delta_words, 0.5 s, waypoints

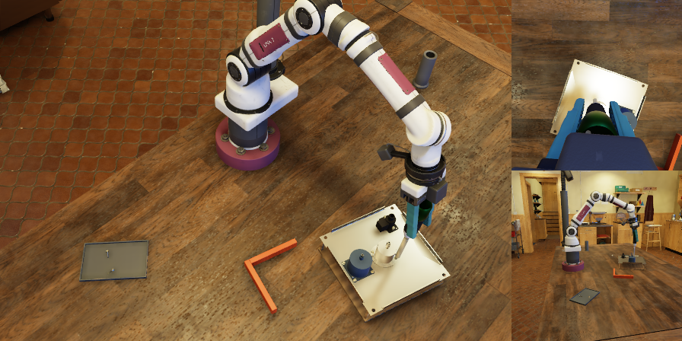R 338 913 566, 15 97 -18, -76 0 -65, 34. Camera 1880, 1 79 61, 100 -2 0

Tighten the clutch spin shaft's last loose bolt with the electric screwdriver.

R left 2 down 5 close 10
